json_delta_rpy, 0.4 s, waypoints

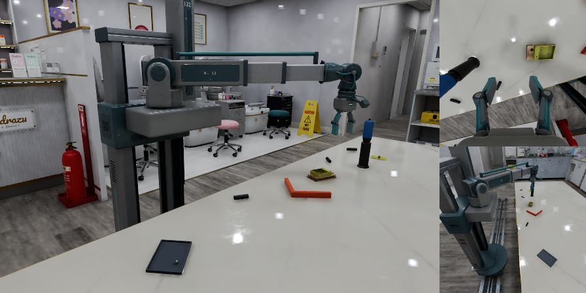R 541 511 177, 0 1 -100, -34 -94 0, 64. Base. Camera 1033 -630 425, -70 66 -27, 69 73 0

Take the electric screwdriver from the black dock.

{"arm": {"position": {"x": 23.4, "y": 82.7, "z": 96.1}, "rotation": {"roll": 0.0, "pitch": 0.0, "yaw": 0.5}}}
